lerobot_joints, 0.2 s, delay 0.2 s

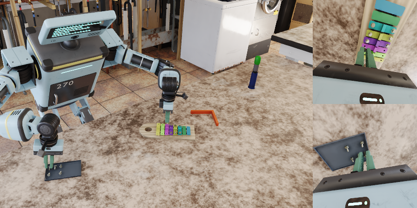R joints 106 52 -76 104 -102 101 76, 501 -311 39, -7 -14 -99, -44 -89 16, 10. L joints 98 45 -58 93 73 -104 90, 559 295 58, 0 0 -100, 75 -66 0, 7. Torso joints 321. Base. Camera 1482 -535 915, -66 54 -53, 62 78 3
{"right_j1.pos": 105.8, "right_j2.pos": 52.4, "right_j3.pos": -76.1, "right_j4.pos": 103.8, "right_j5.pos": -101.8, "right_j6.pos": 101.1, "right_j7.pos": 76.2, "right_grip.pos": 9, "left_j1.pos": 97.6, "left_j2.pos": 45.4, "left_j3.pos": -58.2, "left_j4.pos": 93.3, "left_j5.pos": 73.1, "left_j6.pos": -103.6, "left_j7.pos": 89.6, "left_grip.pos": 6, "t1.pos": 321.3, "forward.pos": 0.0, "left.pos": 0.0, "turn_left.pos": 0.0}

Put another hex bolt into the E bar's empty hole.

{"right_j1.pos": 105.0, "right_j2.pos": 52.2, "right_j3.pos": -76.5, "right_j4.pos": 103.5, "right_j5.pos": -102.7, "right_j6.pos": 100.3, "right_j7.pos": 76.1, "right_grip.pos": 9, "left_j1.pos": 96.8, "left_j2.pos": 45.6, "left_j3.pos": -58.3, "left_j4.pos": 93.5, "left_j5.pos": 72.6, "left_j6.pos": -102.8, "left_j7.pos": 89.6, "left_grip.pos": 0, "t1.pos": 321.3, "forward.pos": 0.0, "left.pos": 0.1, "turn_left.pos": 0.0}
